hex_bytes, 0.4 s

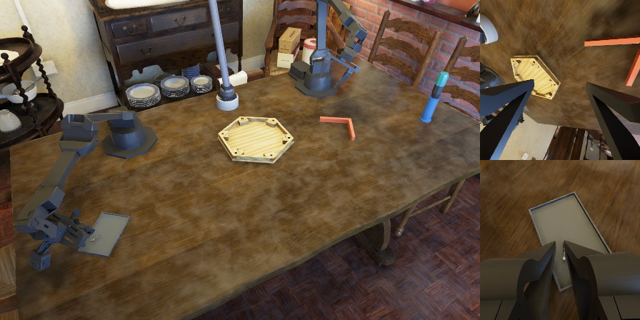R -442 817 620, 32 80 51, 85 0 -53, 11. L 352 665 1243, -48 85 -23, 86 39 -34, 66. Camera 1619, 0 66 75, 100 0 0

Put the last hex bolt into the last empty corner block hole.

75B8318D17BE82285ED6A80080080080080080001C
